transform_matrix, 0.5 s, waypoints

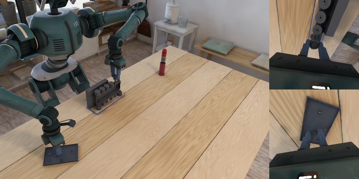R 474 -353 34, 0 0 -100, 99 -13 0, 24. L 366 120 161, 0 0 -100, -100 -5 0, 29. Base. Camera 1121 -616 850, -51 62 -60, 75 66 4
right matrix: 0.134 0.991 -0.005 0.474 0.991 -0.134 -0.002 -0.353 -0.003 -0.004 -1.000 0.034; gripper: 0.024
left matrix: 0.045 -0.999 0.003 0.366 -0.999 -0.045 -0.001 0.120 0.001 -0.003 -1.000 0.161; gripper: 0.029
base: 0.000 0.000 0.000

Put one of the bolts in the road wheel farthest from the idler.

right matrix: 0.137 0.991 -0.002 0.474 0.991 -0.137 -0.004 -0.352 -0.004 -0.001 -1.000 0.028
left matrix: 0.046 -0.999 0.003 0.367 -0.999 -0.046 -0.002 0.121 0.003 -0.003 -1.000 0.160; gripper: 0.020
